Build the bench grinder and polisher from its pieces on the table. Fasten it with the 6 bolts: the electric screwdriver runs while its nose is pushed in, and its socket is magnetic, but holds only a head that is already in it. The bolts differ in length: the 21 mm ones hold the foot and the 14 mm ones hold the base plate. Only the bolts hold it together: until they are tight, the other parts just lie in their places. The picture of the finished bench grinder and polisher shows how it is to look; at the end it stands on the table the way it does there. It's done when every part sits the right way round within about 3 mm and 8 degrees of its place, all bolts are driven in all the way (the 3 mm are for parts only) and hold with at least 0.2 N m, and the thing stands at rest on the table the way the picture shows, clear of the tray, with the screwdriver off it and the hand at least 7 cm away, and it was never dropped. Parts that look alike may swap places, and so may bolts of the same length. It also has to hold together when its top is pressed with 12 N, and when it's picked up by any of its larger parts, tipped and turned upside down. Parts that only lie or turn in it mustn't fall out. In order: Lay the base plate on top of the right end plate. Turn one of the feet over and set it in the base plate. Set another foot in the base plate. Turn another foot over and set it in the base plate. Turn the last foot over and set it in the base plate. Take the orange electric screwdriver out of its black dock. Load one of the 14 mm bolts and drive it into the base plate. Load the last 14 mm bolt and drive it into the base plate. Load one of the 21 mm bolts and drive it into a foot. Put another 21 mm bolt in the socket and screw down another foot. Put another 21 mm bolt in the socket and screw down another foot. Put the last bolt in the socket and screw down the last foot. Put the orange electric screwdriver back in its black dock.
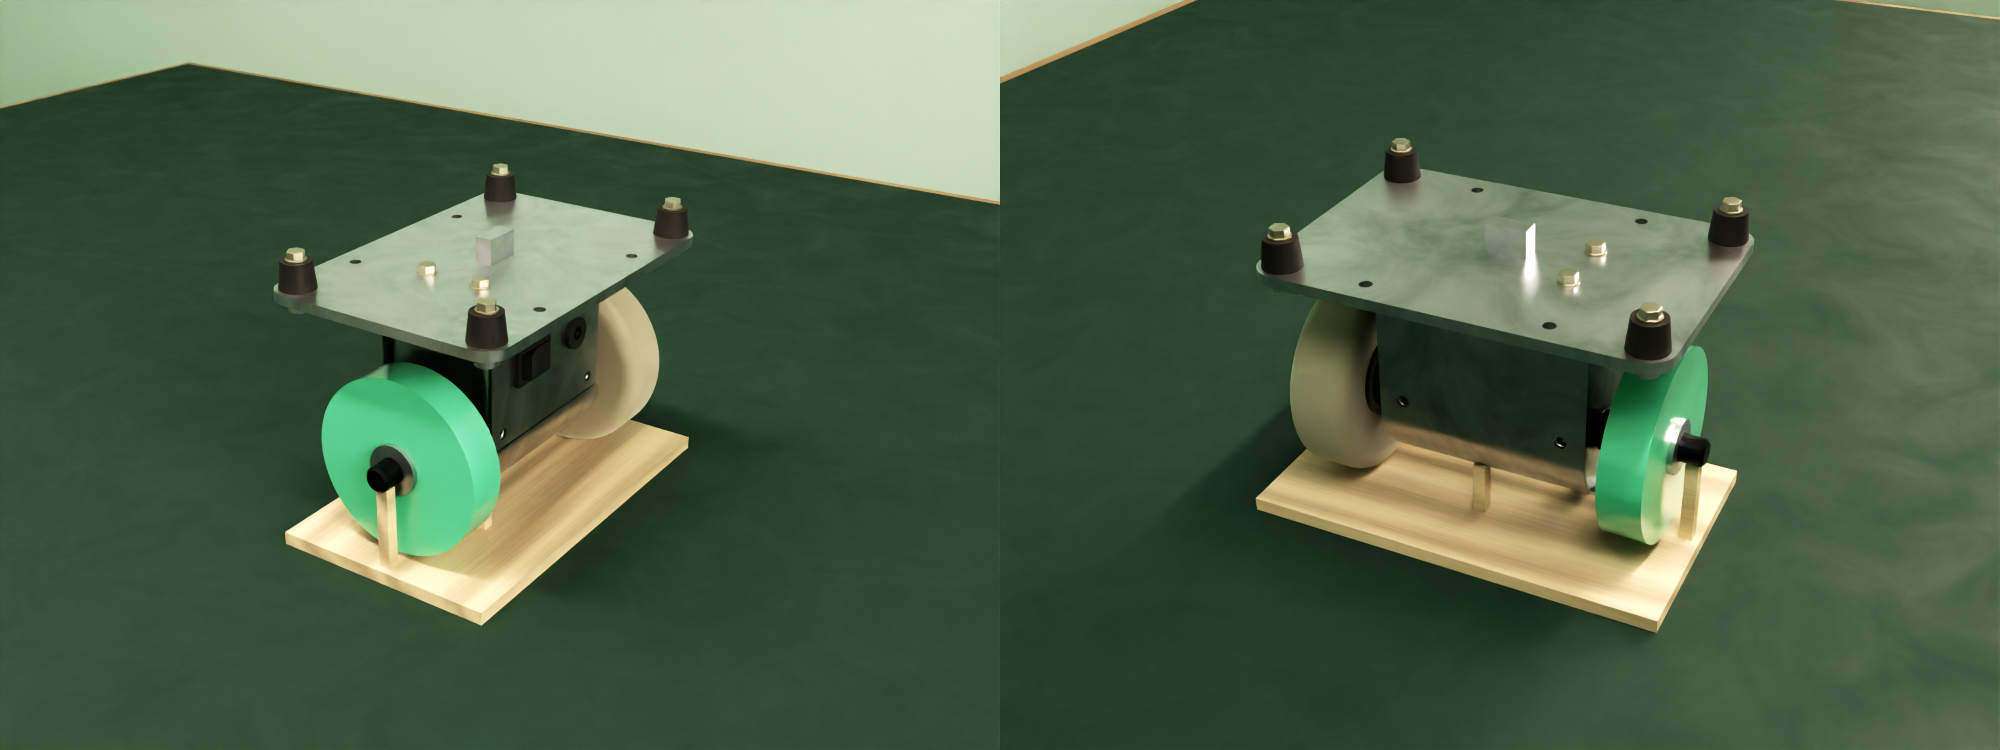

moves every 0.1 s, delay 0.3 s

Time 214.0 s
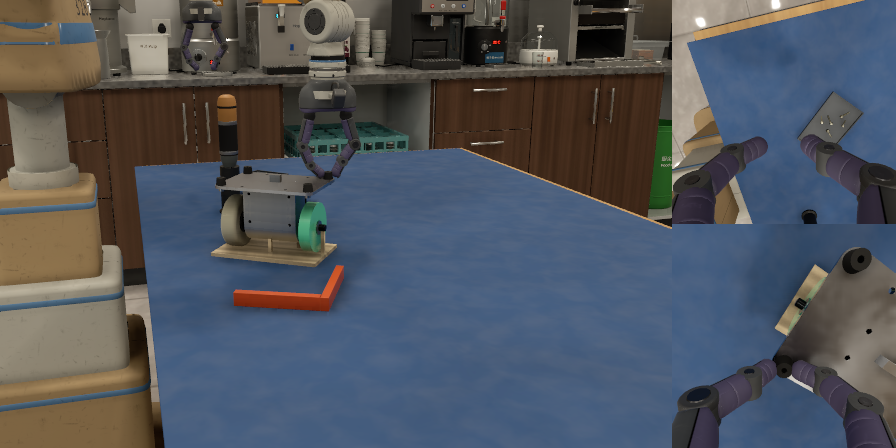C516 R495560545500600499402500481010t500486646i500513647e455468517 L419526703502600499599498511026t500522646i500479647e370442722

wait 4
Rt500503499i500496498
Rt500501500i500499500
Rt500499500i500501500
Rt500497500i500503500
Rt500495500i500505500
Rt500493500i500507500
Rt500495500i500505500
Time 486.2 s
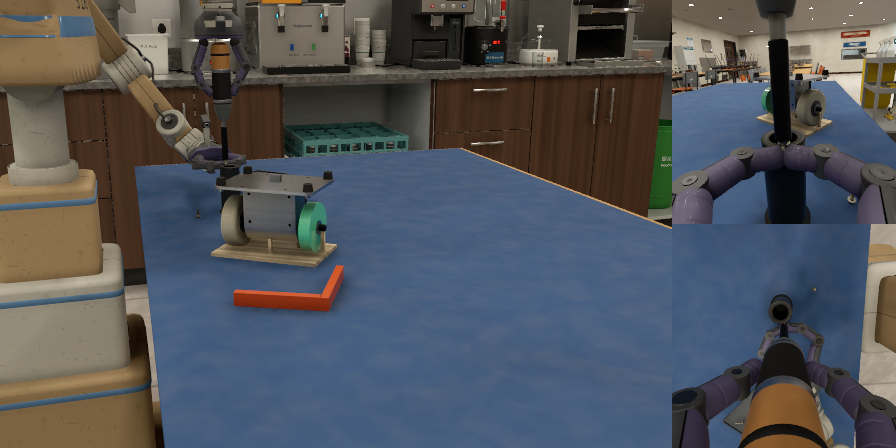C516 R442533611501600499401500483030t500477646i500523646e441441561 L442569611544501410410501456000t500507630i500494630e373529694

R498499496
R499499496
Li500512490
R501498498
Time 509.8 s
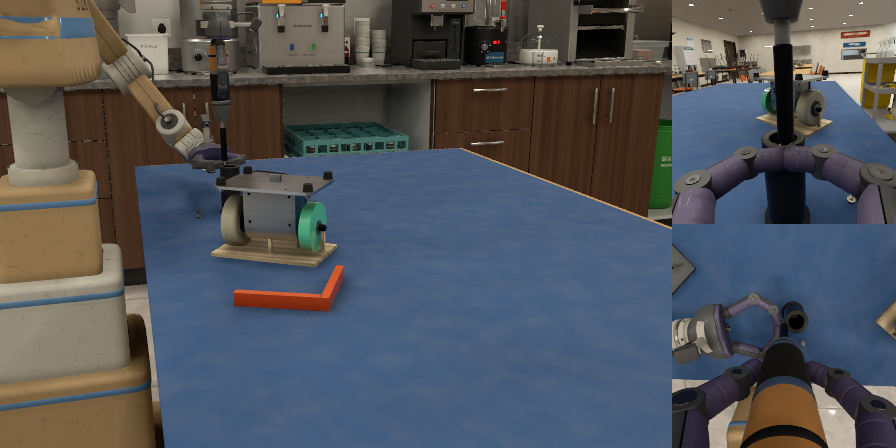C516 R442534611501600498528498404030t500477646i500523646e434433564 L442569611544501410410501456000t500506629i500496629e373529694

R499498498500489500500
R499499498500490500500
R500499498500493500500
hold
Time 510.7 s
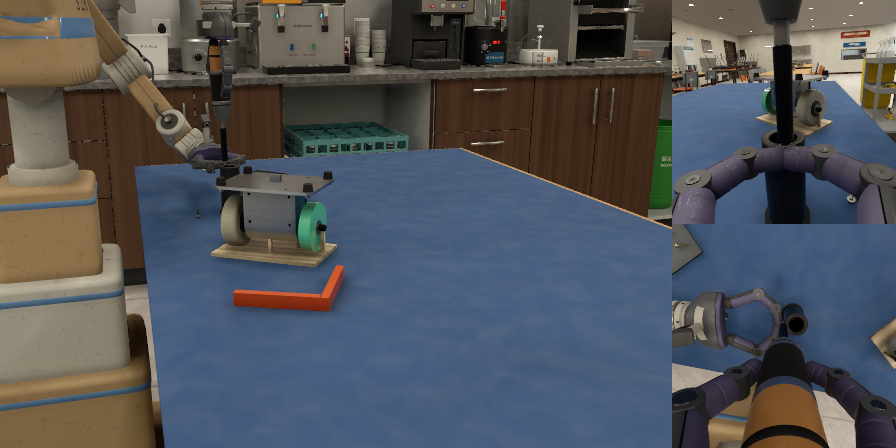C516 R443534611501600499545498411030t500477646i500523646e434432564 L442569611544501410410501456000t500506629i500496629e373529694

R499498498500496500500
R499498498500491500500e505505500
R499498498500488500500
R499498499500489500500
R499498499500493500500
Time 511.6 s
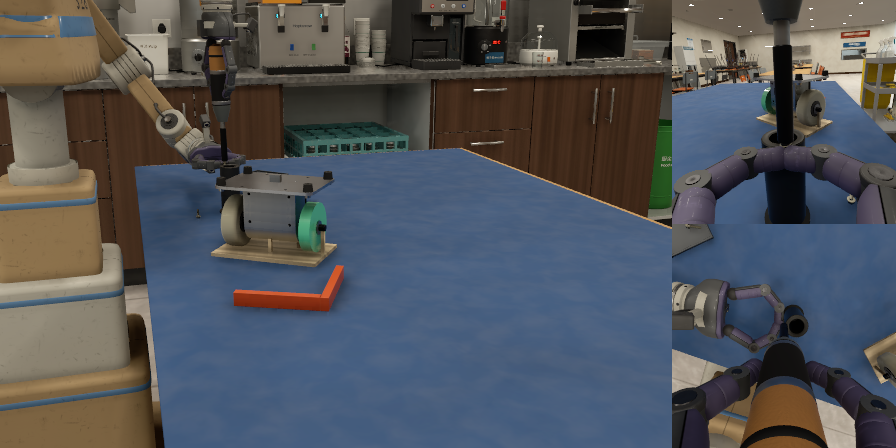C516 R443534612501600499559498420030t500477646i500523646e435433564 L442569611544501410410501456000t500506629i500496629e373528694

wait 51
L500498497
hold
L501498497
hold
L501498496
hold
hold
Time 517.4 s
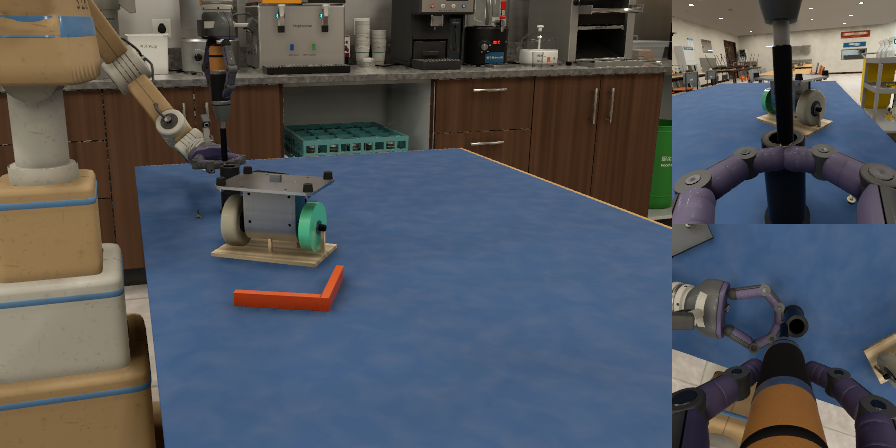C516 R443534612501600499559498419030t500477646i500523646e435433564 L442569611544501410410501456000t500506629i500496629e373528694

hold
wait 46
R500498499500505500500
R500498499500511500500
R499498499500514500500
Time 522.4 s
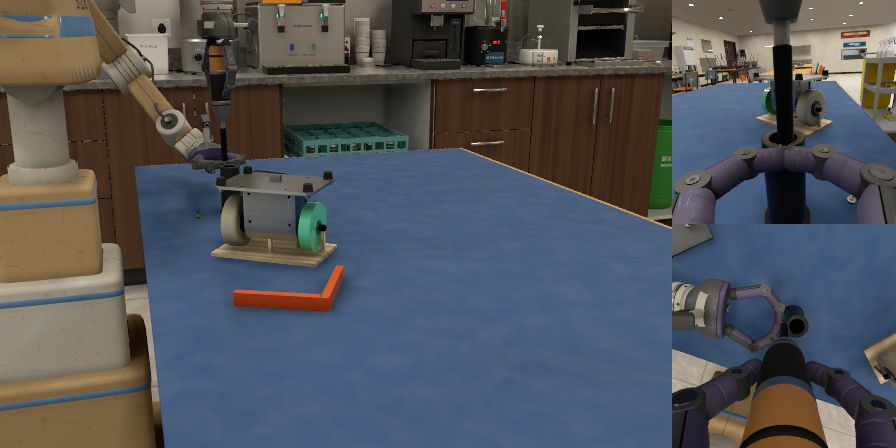C516 R443534612501600499559498419030t500477646i500523646e435433564 L442569611544501410410501456000t500506628i500496629e373529694

R499498499501513500500
R499498498501508500500
R499498498500503500500
hold
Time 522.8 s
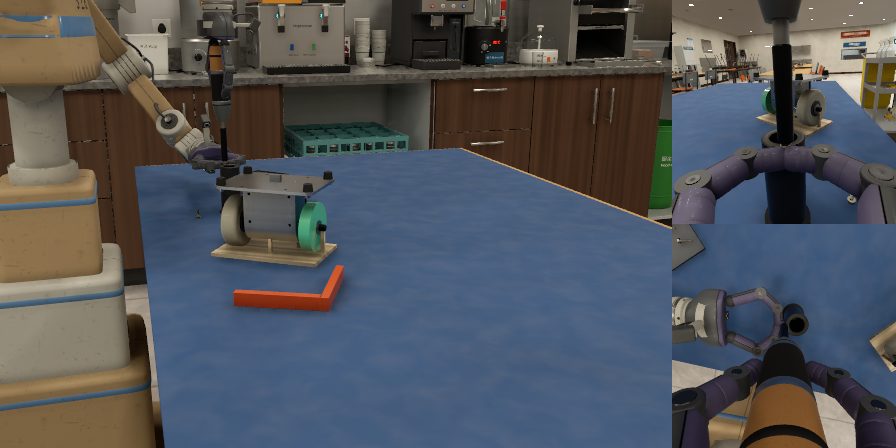C516 R443534612500600498546498411030t500477646i500523646e435434564 L442569611544501410410501456000t500506628i500496629e373529694

hold
hold
hold
R499497498500502500500
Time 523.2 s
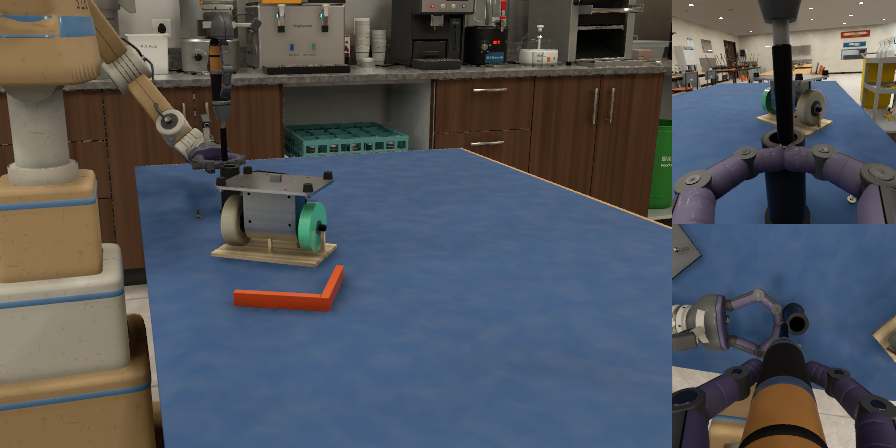C516 R443534612500600498542498409030t500477646i500523646e436434563 L442569611544501410410501456000t500506628i500496629e373529694

R499497498500507500500
R499498498500512500500
R500498498501514499500
R500498498501512499500
R500498498500507500500
hold
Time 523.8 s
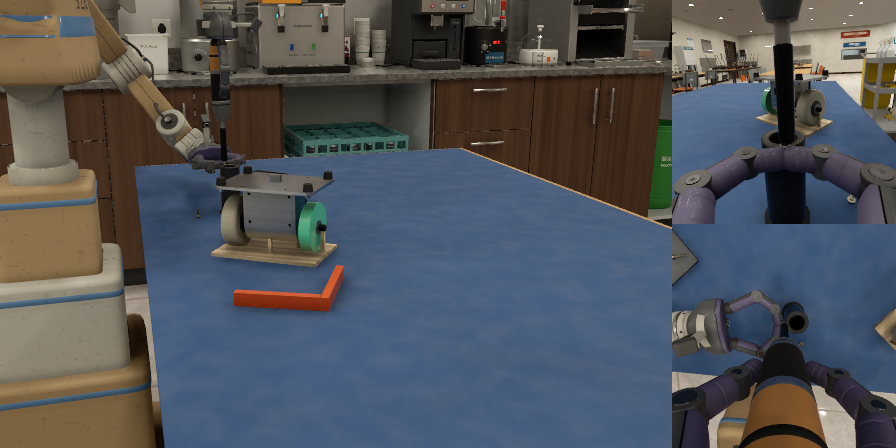C516 R443534612500600498533498406030t500477646i500523646e436435563 L442569611544501410410501456000t500506628i500496629e373529694

hold
hold
hold
hold
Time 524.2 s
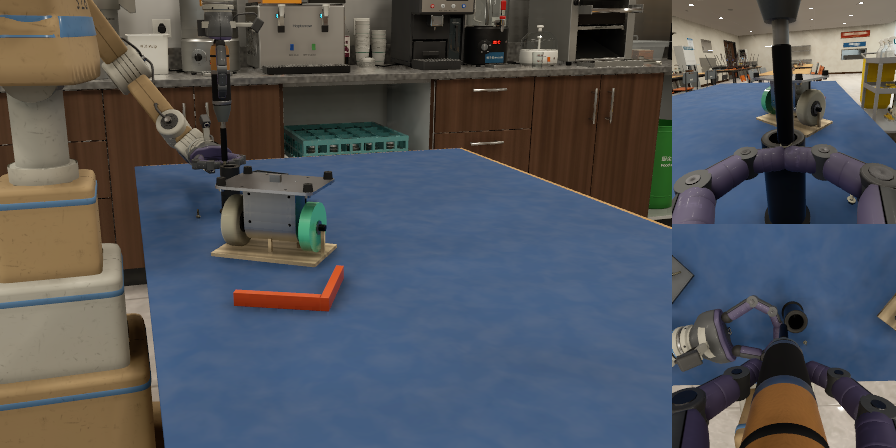C516 R443534611500600499522499402030t500476646i500523646e437436563 L442569611544501410410501456000t500506628i500496629e373529694

R499498498500502500500
R499497498500507500500
R499497498500511500500
R500498499500514500500
R500498499500513500500
R500498498500508499500
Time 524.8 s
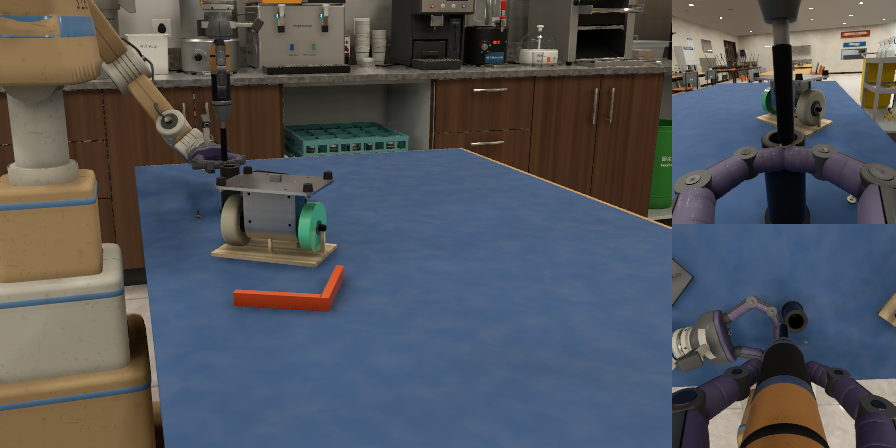C516 R443534611500600499518499402030t500477646i500523646e437436562 L442569611544501410410501456000t500506628i500496629e373529694

hold
R499498498500500500500
hold
hold
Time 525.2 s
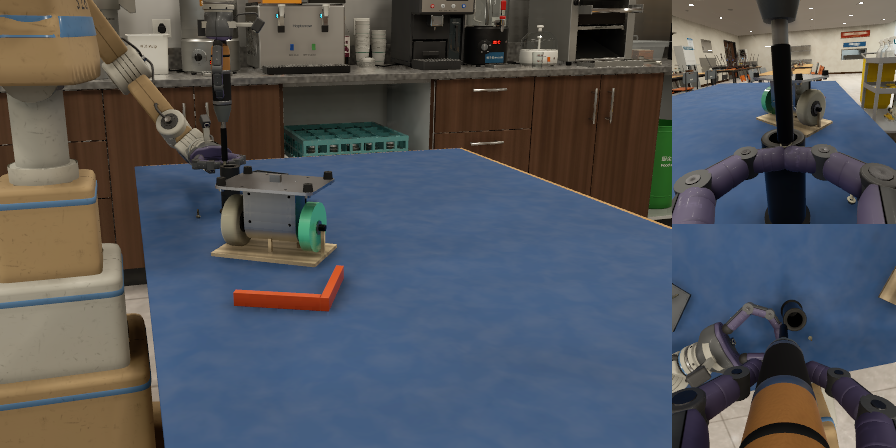C516 R443534611500600499501499400030t500477646i500523646e438437562 L442569611544501410410501456000t500506628i500496629e373529694

hold
hold
hold
R498498499
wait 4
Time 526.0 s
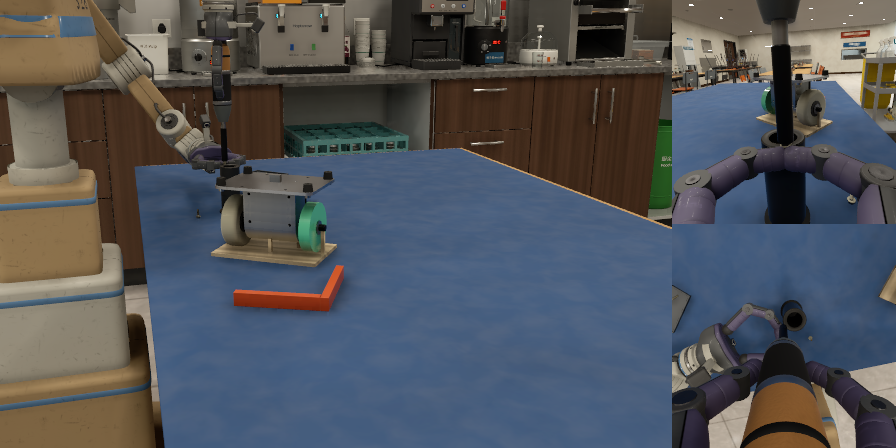C516 R443534611500600499501499400030t500477646i500523646e438437562 L442569611544501410410501456000t500506628i500496629e373529694

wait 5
R499498498500504500500
R499499498500509500500i500465483
R498499498500513500500
R498498499500514500500
R499498499500511500500
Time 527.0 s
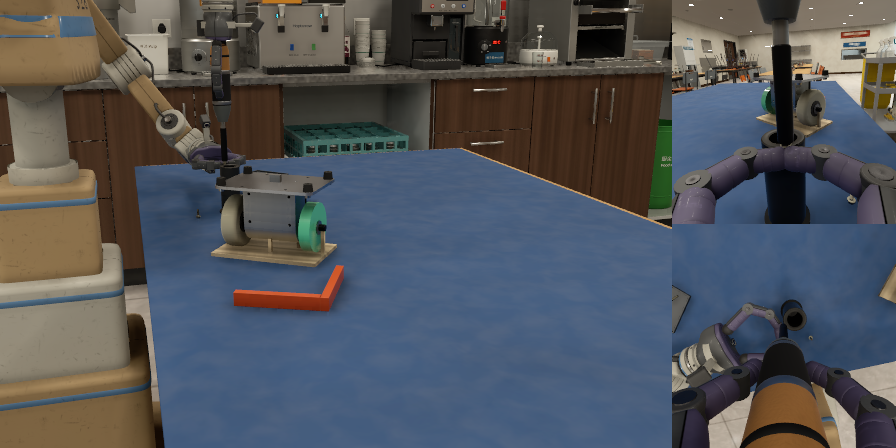C516 R443534611501600499500499400030t500477646i500523646e438437562 L442569611544501410410501456000t500506628i500496629e373529694

L501498497
hold
R499497498
hold
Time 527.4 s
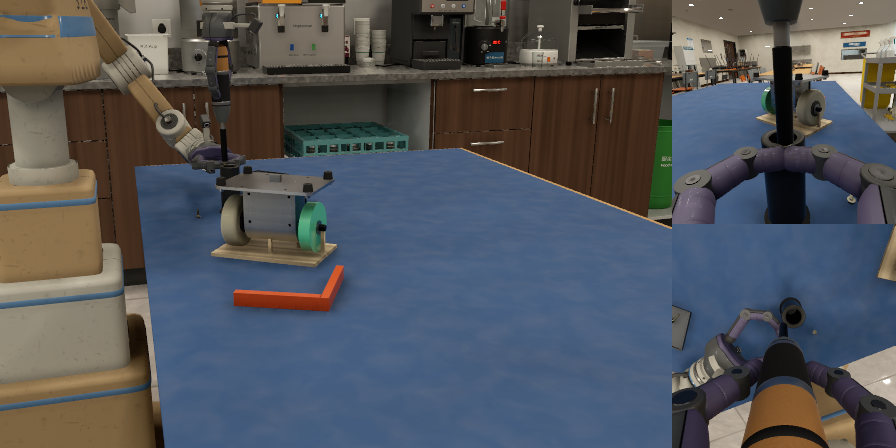C516 R443534611500600498481499402030t500477646i500523646e439438562 L442569611544501410410501456000t500506628i500496629e373529694

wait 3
R500498499
hold
hold
R500498498501500500500
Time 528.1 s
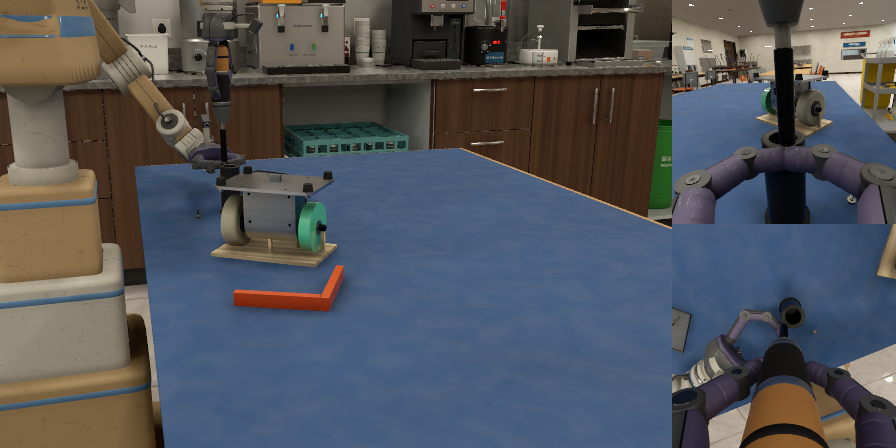C516 R443534611500600499480499402030t500477646i500523646e439438562 L442569611544501410410501456000t500506628i500496629e373529694

hold
R499498499
hold
hold
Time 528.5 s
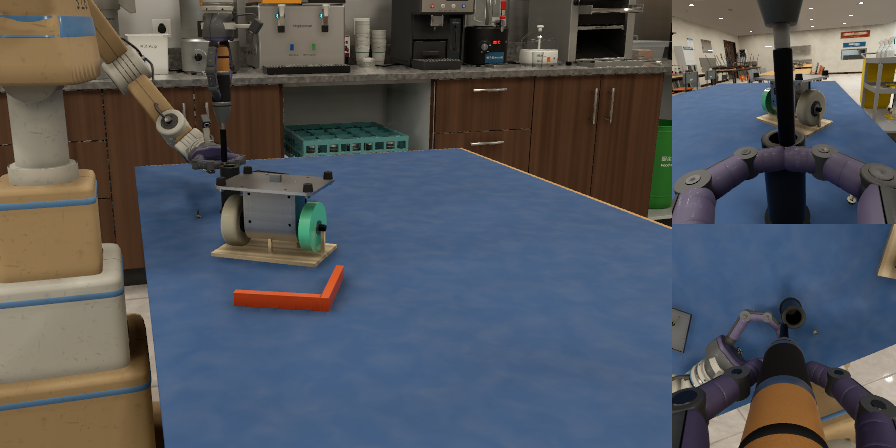C516 R443534611500600499480499402030t500477646i500523646e439438562 L442569611544501410410501456000t500506628i500496629e373529694

hold
hold
hold
hold
hold
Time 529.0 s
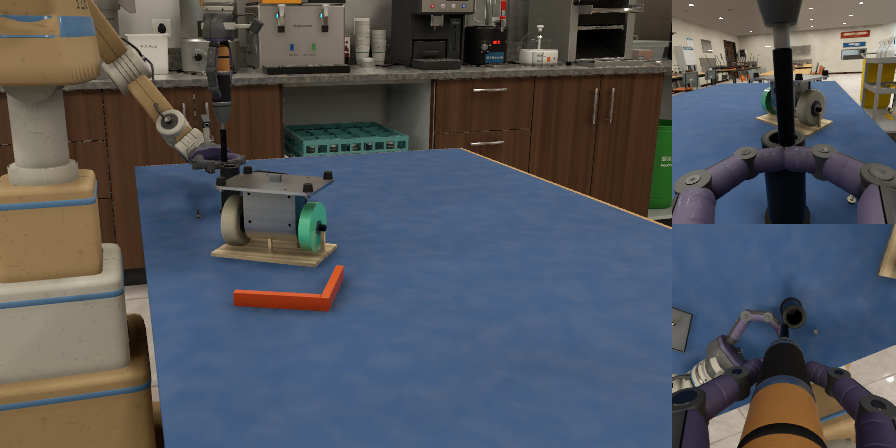C516 R443534611500600499480499402030t500477646i500523646e439438562 L442569611544501410410501456000t500506628i500496629e373529694

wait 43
Lt500492495i500512492
L500498498t500488492i500518487
L499498500t500489493i500516488
L498498502t500495497i500508494
R499497499 L498498504t500506501i500494500
R498496499500502500500 L497499505t500510501i500489501
R498494499500508500500 L497499503i500489502
R499491498500520499500 L498499501
R500489498500530499500
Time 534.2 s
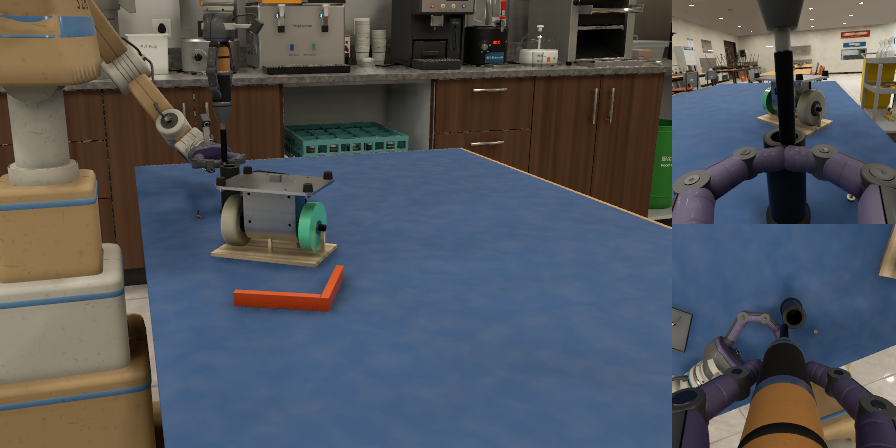C516 R443534611500600499480499402030t500476646i500523646e439438562 L442569612544501410410501456000t500508629i500494629e372528695

R500489499501535500500
R500489500501537500500
R500489499500538500500
R500489498500538500500e501500498
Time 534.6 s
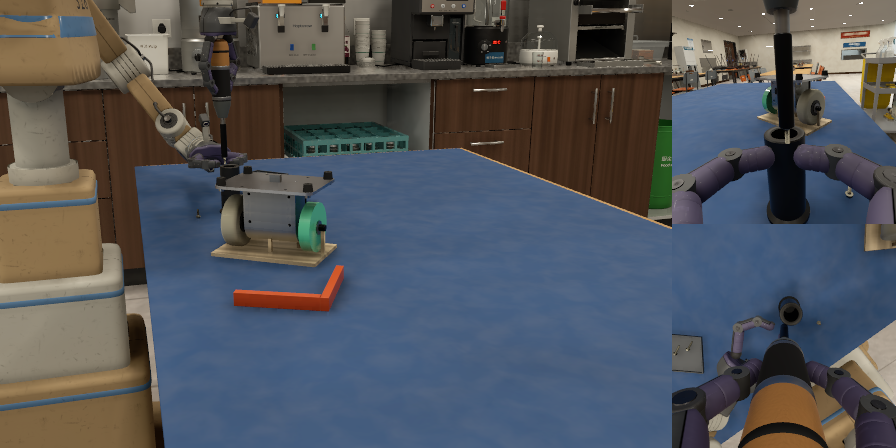C516 R443531611501600499450500414030t500477646i500523646e440438561 L441569613544501410410501456013t500515630i500485631e372528695

R499490498501537500500 L499499499
R499490498501533500500
R499492498500524500500
R498494499500515500500e497497501
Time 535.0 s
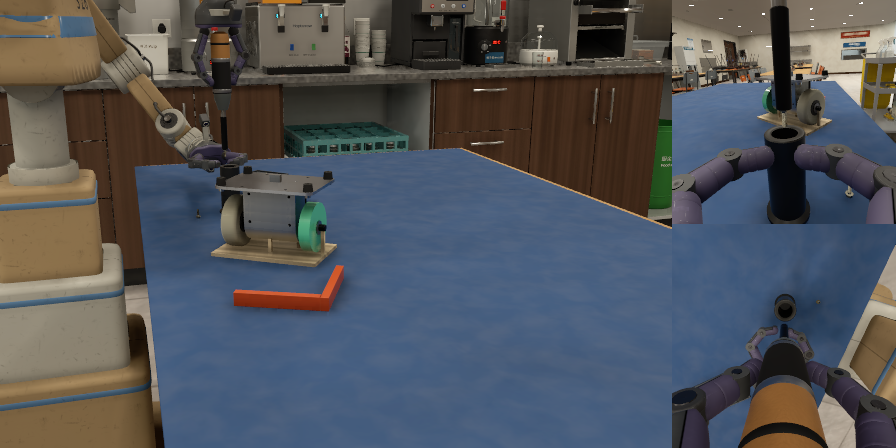C516 R443527611500600500411500454030t500477646i500523646e441439560 L441569613544501410410501456014t500516630i500485631e372528695

R498497499
hold
R499497499500500500500
hold
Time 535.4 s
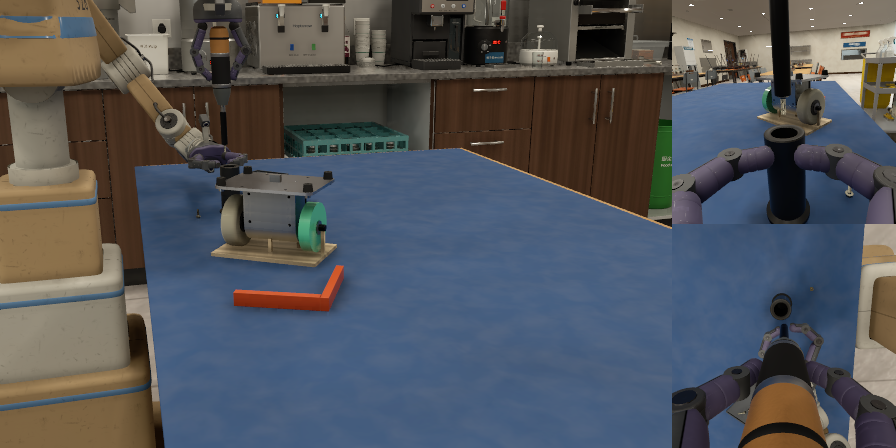C516 R442525611501600500402501483030t500477646i500523646e441439559 L441569613544501410410501456014t500516630i500485631e372528695

hold
R499498498
hold
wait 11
R500497497 L499499500
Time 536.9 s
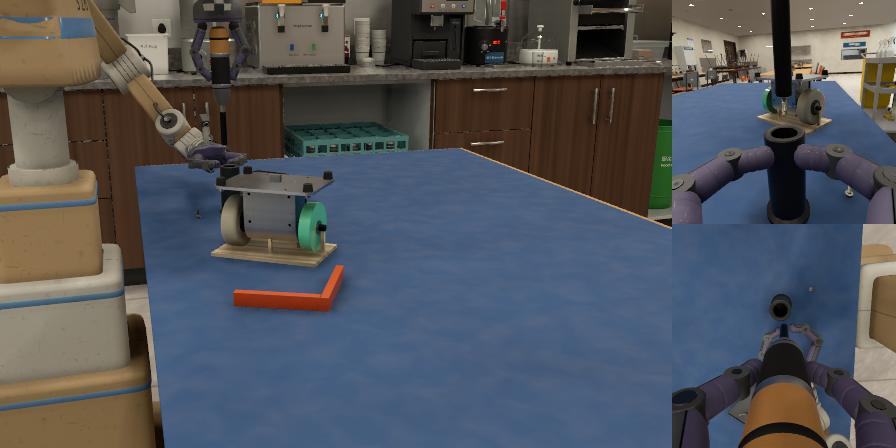C516 R442525611501600500401500484030t500477646i500523646e441439559 L441569613544501410410501456014t500516630i500485631e372528696

R502496495 L498499501
R506491487 L495499508503500499500
R509485477 L492498515507500497500e499487519
R513482470e503483472 L490496522516501494500
R516482468e499481471 L490495526525503490500
